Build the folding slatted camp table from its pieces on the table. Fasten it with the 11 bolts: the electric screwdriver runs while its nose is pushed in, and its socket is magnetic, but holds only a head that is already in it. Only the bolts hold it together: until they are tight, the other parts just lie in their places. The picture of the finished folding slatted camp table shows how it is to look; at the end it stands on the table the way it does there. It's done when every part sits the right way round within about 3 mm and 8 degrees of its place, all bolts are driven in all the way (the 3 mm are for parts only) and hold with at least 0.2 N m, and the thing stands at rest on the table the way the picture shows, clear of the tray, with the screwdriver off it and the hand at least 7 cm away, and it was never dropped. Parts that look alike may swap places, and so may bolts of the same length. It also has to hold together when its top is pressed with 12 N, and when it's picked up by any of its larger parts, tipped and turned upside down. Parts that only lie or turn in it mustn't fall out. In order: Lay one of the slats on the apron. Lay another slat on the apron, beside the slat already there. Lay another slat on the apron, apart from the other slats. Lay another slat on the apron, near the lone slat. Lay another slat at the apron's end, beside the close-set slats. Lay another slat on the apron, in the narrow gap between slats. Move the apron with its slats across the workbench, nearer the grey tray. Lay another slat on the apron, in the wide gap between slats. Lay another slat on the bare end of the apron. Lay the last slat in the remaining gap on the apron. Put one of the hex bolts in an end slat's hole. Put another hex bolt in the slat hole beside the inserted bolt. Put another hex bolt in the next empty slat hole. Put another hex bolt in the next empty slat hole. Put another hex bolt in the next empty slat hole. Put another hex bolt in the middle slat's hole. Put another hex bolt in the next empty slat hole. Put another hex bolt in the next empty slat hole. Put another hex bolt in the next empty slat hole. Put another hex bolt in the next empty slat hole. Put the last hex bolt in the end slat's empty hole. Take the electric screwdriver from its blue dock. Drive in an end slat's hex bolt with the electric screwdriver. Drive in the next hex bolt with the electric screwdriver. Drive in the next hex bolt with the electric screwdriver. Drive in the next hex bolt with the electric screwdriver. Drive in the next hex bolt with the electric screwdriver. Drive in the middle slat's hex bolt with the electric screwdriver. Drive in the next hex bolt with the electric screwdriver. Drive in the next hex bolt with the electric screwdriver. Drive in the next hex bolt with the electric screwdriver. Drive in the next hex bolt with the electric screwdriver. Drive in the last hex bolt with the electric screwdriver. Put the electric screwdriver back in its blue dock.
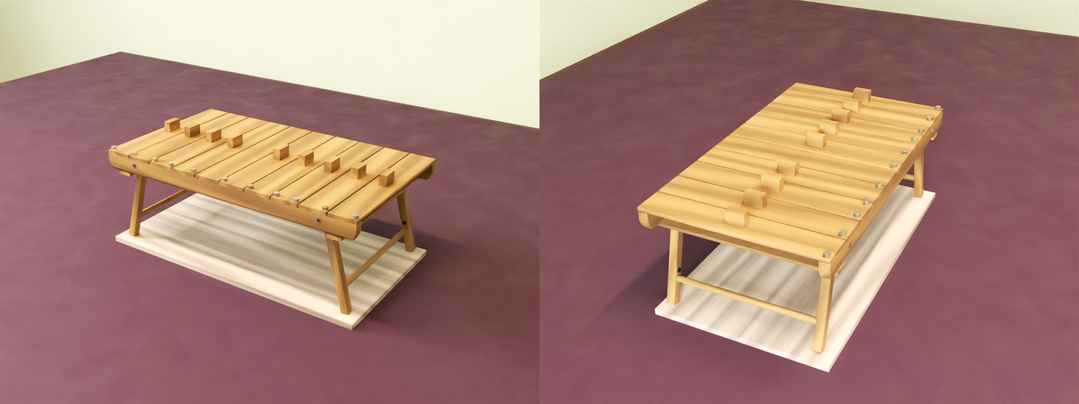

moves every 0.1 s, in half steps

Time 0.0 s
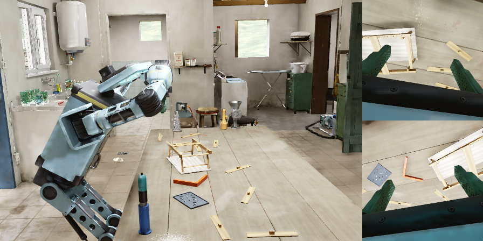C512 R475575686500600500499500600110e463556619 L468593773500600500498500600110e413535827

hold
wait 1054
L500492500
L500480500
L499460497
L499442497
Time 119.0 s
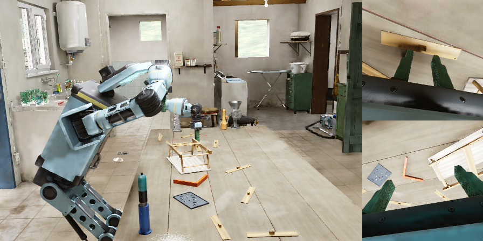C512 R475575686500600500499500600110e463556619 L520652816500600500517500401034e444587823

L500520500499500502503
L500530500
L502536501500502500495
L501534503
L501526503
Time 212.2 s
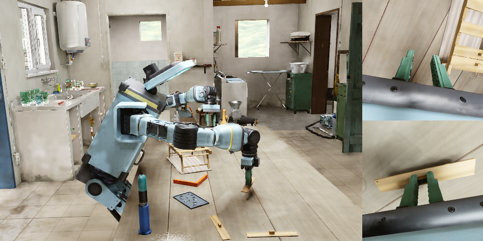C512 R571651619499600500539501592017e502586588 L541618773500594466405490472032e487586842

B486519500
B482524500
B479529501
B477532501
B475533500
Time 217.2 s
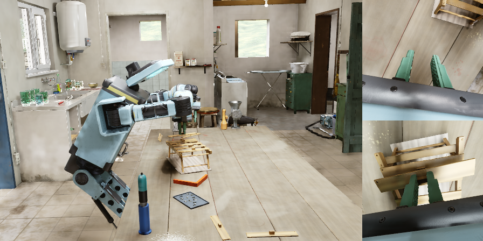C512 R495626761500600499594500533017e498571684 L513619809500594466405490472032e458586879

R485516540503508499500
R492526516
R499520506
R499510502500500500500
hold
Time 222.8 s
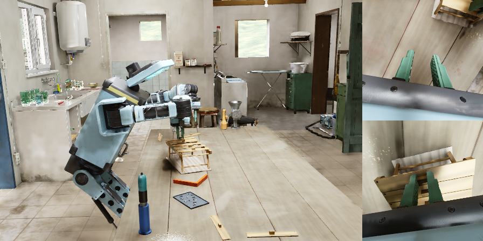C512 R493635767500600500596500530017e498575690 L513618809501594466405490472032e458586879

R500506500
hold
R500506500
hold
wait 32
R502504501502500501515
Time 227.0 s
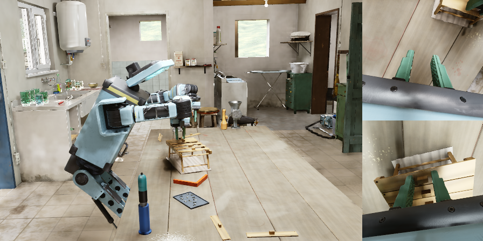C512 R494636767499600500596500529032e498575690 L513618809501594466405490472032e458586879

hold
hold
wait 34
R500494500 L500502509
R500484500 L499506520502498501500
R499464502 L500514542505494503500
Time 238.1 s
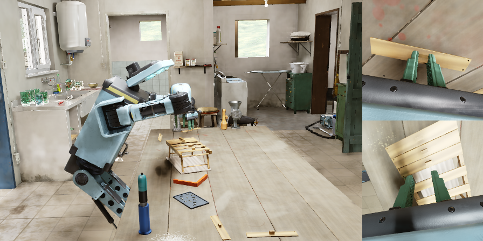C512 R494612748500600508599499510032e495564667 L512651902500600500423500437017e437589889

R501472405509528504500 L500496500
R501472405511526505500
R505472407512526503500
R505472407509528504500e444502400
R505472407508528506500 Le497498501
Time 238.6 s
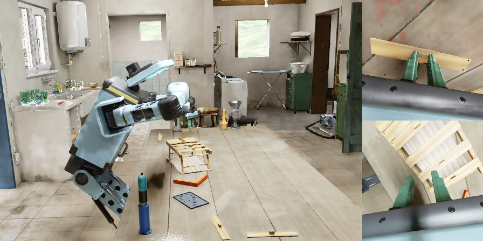C512 R494604722500598519599503484032e483565637 L512651902500600500423500437017e437590889

R505470407510528507500
R506470405510526507500
R507476403510526507500 L498504499500500500500
R508472406510526507500
R504472413509524509500
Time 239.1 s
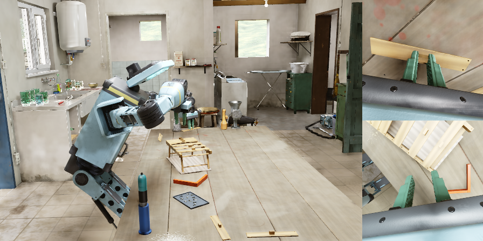C512 R496596696500596529591512460032e463569615 L512651902500600500423500437017e436589889

R503476424507522508500
R504482446506516505500
R501488465503510504500
R502494483
R500498496500502500500
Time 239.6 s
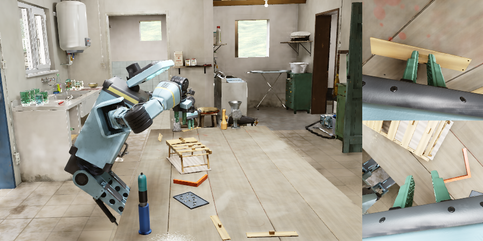C512 R496592683500594534584518449032e452571609 L512651902500600500423500437017e436589889

R500500500
hold
hold
B500499500
B500493498
B500485496
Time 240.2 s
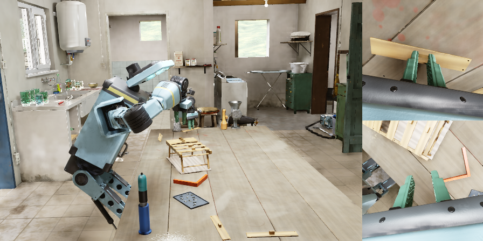C512 R496592681500594533584518448032e452571608 L513651900500600500422500437017e437589888

B500479495
B501476495
B501478495
B500485496
hold
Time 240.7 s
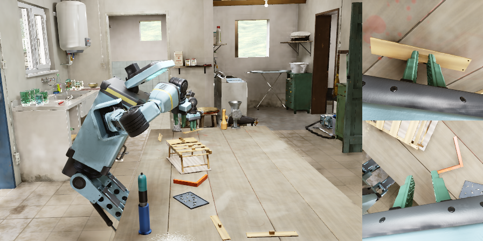C512 R495592667501594534583518447032e450571595 L516651886500600501421500438017e440589876

hold
hold
hold
hold
hold
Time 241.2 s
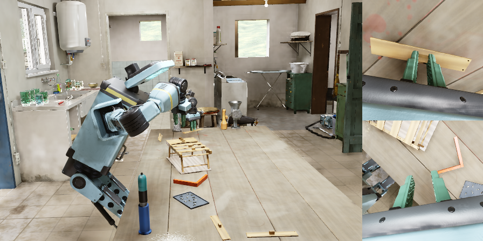C512 R495592668501594534583518447032e450571596 L516651887500600500421500438017e440589876

hold
hold
hold
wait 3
L500496491
L500490478500502500500
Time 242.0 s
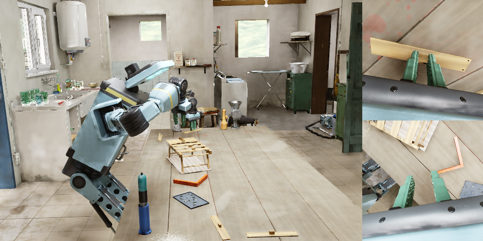C512 R495592669501594534583518447032e450571596 L516651886500600500421500438017e439588876

L498482454
L496476429500504500500
L497472414500506500500
L499470411499506502500
L500468407499506502500
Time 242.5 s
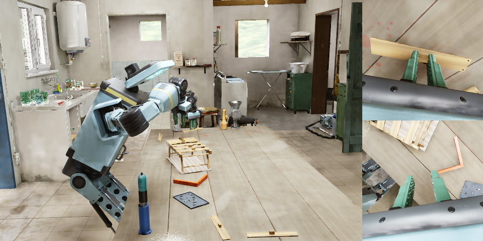C512 R495592668501594534583518447032e450571596 L515644868500600501419500442017e438587876

L500468402498506499500
L497468401498506499500
L497468401499506502500
L499468402499506502500e540494486
L500468404499506502500
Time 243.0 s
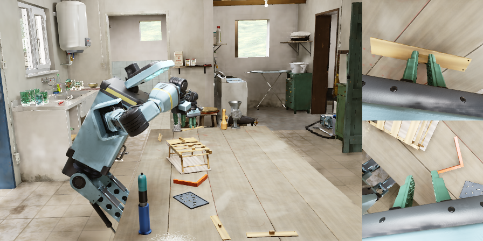C512 R495592668501594534583518447032e450572596 L514635840500600501416500446017e445587874

L500466404500506500500
L498468403500506500500
L496472403500506500500
L498474399500506500500
L498482399499506502500
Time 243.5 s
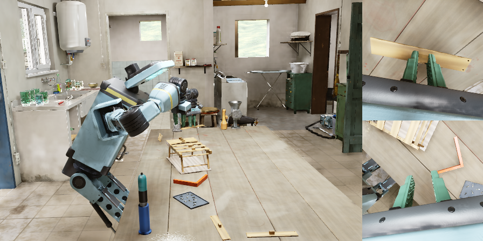C512 R495592669501594534583518447032e450572596 L513627813500600501413501451017e460587866

L497488401499506502500e561496456
L497494401498506499500
L498496399498506499500
L498500399500506500500
L499498397500506500500e560478436
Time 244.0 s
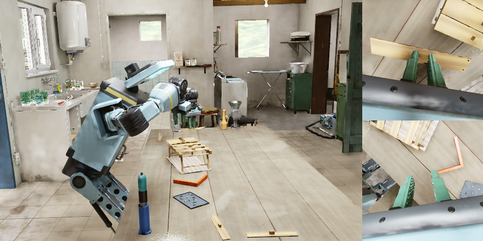C512 R495592669501594533583518447032e450571596 L512625785500600501410500456017e477587851

L499500400500506500500
L498498403500506500500e549484430
L496500403498506499500
L498500399498506499500
L499502397500506500500
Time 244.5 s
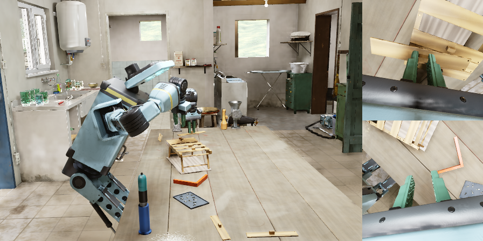C512 R495592669501594533583518447032e450572596 L511625758500600501408500462017e491583830

L499500397500506500500
L499500400498506499500
L499498402498506499500
L497500401500506500500
L497502401500506500500
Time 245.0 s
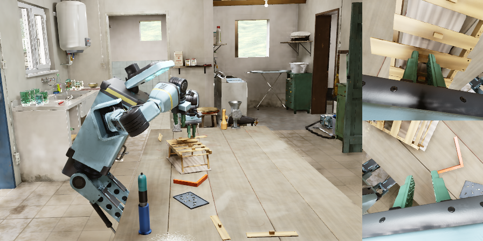C512 R495592669501594533583518447032e450572596 L510625730499600501406500467017e497582804

L498510417498506499500
L497520441498504499500
L499526470
L501524489
L501516498
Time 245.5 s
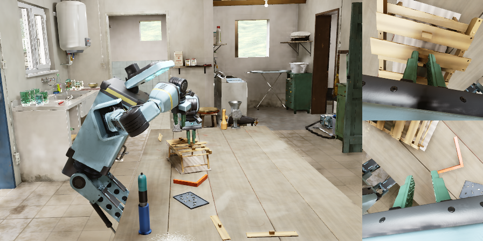C512 R495592668501594534583518447032e450572596 L509630716500600501405500470017e497584791

hold
hold
hold
L500500500
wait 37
L501508498
L502516496
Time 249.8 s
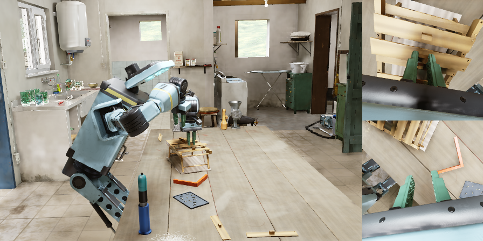C512 R495592668501594534583518447032e450572596 L509632715500600501405500470017e497585791

L502518496
L504514497
L502512496
L501508498
L500506500
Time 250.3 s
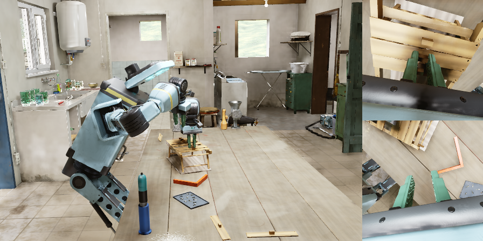C512 R495592668501594534583518447032e450572596 L510635715500600501405500470017e497587790

L500506500
L500506500500502500500
L498506499
hold
hold
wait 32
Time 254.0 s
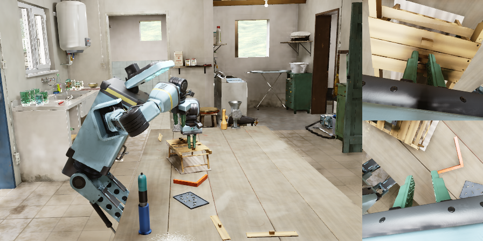C512 R495592669501594534583518447032e450572596 L510636715500600501405500470017e497587790

L501504498500500500515
hold
L500502500
hold
hold
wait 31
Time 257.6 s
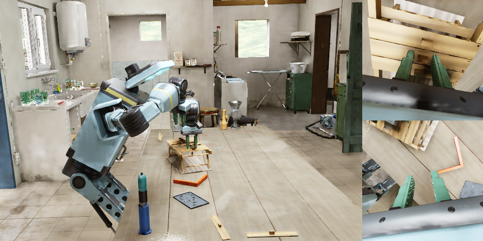C512 R495592668501594534583518447032e450572596 L510636715500600501405500470032e497587790

L500492500
L500480500
L499460506498500499500
L501442516496500500500
R501504507499502502500 L503434539493500501500
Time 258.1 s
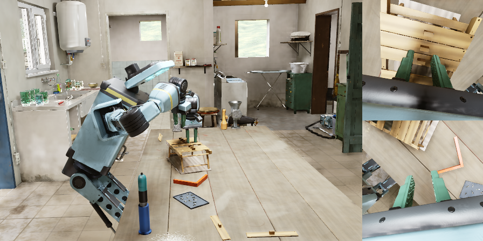C512 R495592668501594534582518446032e450572596 L510626717500600498404500470032e498583792

R503508517497504501506 L502436561491500500500
R502518537495508502500 L504444575487500500500
R504526557491516505500 L503452581487500500500
R507534572490520506500 L503456586487500500500
R510538580488522507500e569482551 L506456585487500500500e475490594
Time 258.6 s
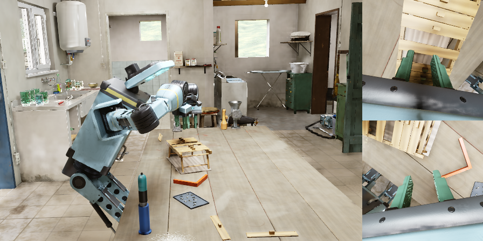C512 R496599683501596527574517435038e460570602 L511611739500599486404496471032e495580816

R508540584488524507500 L505454587486500502500
R508540584488524506503 L505450587486500502500
R508542584488524503500 L503452586487500500500
R510542585488524503500 L503454586487500500500
R511540588489524504500e561488589 L503456581487500500500
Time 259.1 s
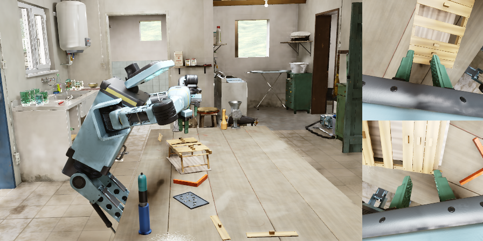C512 R499610706501599514556511418041e480567621 L513598763500596472404492471032e486578840

R508540588488524503505 L504460575487500500500
R509540587488524503500 L502470556491500500500
R507542588488524503500 L502482537496500500500
R507538581488522501500 L503490517
R509534573491520500500
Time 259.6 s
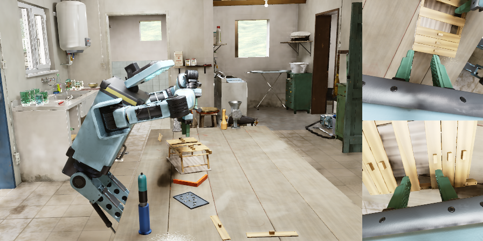C512 R502620728500600503538503408046e493566649 L513592774500594466404490472032e478578850

R507524554494516499500 L500498500500500500500
R503512535496510498505e506494543
R501504516498504499500
R500502504500502500497
L500504500
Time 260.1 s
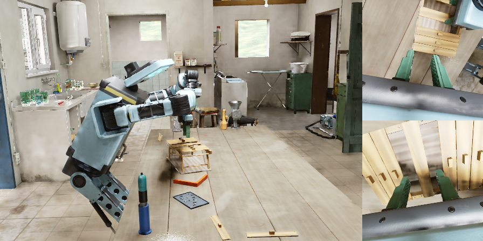C512 R503624736500600499530499405048e496566660 L513592774500594466404490472032e478577850

hold
hold
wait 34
R500504500
R501518503
R501532503500500500503
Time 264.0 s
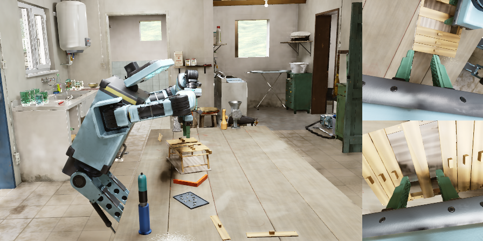C512 R503625737501600499530499405048e496567660 L513592774500594466404490472032e478577850

R499540502
R499542502500500500495
R499536502
R500528500
R500520500
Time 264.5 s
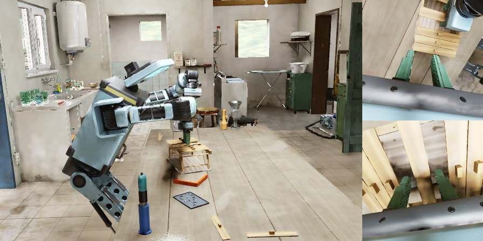C512 R503635737500600499530499405046e497572661 L513592774500594466404490472032e478577850

R499516502
R500510500
hold
hold
R500498500500500500460
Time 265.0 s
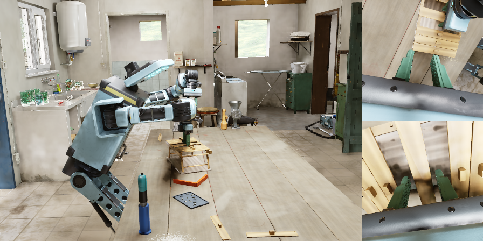C512 R503638737500600499530499405046e497573661 L513592774500594466404490472032e478577850

R500498500500500500460
R500500500500500500460
R500500500500500500471
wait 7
R500494500
R500488500
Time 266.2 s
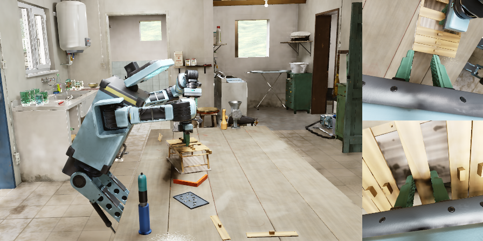C512 R503638737500600499530499405030e497573661 L513592774500594466404490472032e478577850

R500478500
R500470500
R500464500
R500466500
R500472500
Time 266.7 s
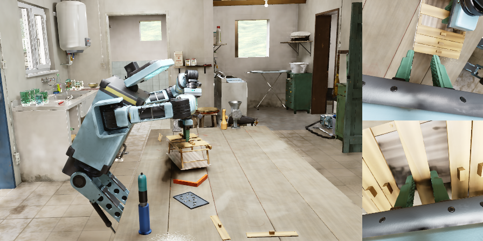C512 R503630737500600499530499405030e496570661 L513592774500594466404490472032e478577850

R500480500
R500488500
hold
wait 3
B501499500
B502495500
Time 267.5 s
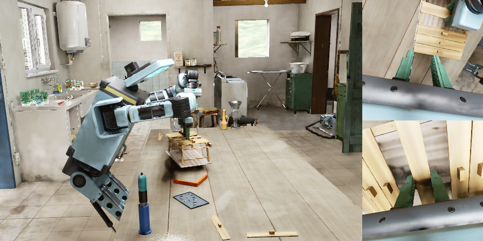C512 R503628737500600499530499405030e496568660 L513592774500594466404490472032e478577850

B505490500
B507485500
B509480500
B511476499
B513473499
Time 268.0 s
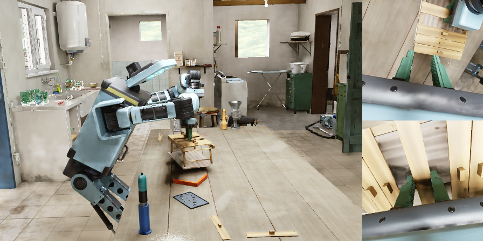C512 R507628728500600499530499404030e500568651 L518592765500594466404490472032e482577841

B514470499
B515467500
B516466500
B516465500
B516464499
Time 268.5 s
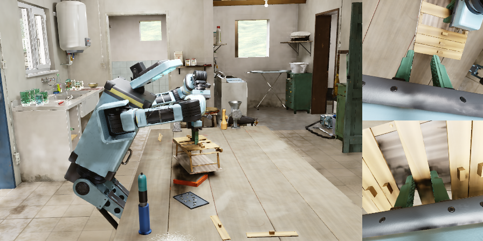C512 R515628709500600499529499404030e509568633 L526592746500594466404490472032e491577822

B517463499
B517464499
B516466500
B515468500
B514470499
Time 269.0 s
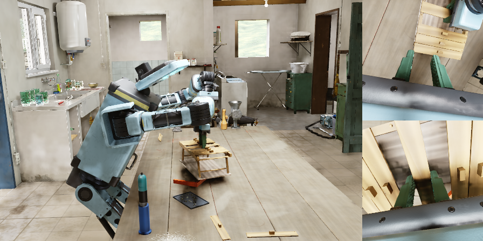C512 R524628691500600499529499404030e517568613 L535592728500594466404490473032e500577803

B512474499
B510477500
B509481500
B507485500
B505490500
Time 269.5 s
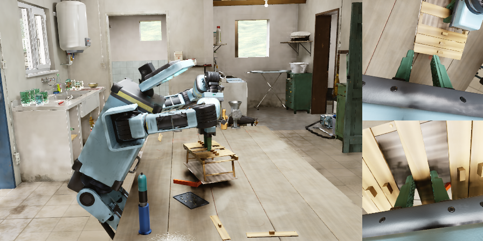C512 R530628677500600499529499404030e523568601 L541592714500594466404490473032e506577791

B502495500
hold
hold
hold
hold
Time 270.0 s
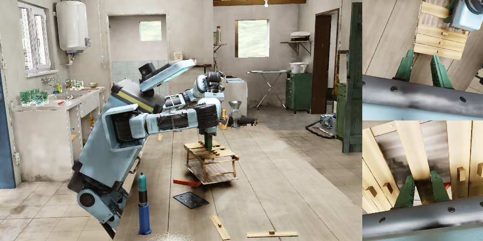C512 R530628676500600499529499404030e523568600 L541592713500594466404490473032e506577789

hold
hold
hold
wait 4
R507498495
R518498486500502500500
